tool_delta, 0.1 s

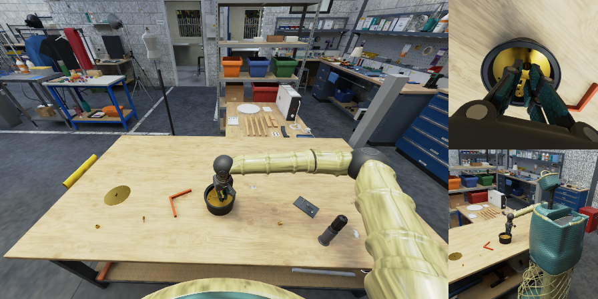R -11 671 492, -4 99 13, -95 0 -31, 14. Base. Camera 796, 0 61 79, 100 0 0

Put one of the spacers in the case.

R496502502500500500495 B500500500
